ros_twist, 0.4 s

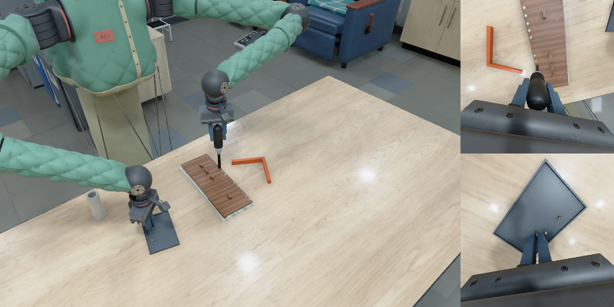R 680 -225 776, 0 1 -100, 61 -79 -1, 6. L 614 111 936, 1 -1 -100, -50 -86 1, 32. Base. Camera 1422 -450 1693, -61 46 -65, 62 78 -2

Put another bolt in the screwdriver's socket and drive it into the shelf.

right_twist: {linear: {x: 0.000, y: 0.001, z: -0.005}, angular: {x: -0.02, y: 0.02, z: 0.00}}
right_gripper: {position: 0.000}
left_twist: {linear: {x: 0.001, y: -0.001, z: -0.002}, angular: {x: 0.00, y: 0.00, z: 0.00}}
left_gripper: {position: 0.000}
cmd_vel: {linear: {x: 0.000, y: 0.000}, angular: {z: 0.000}}
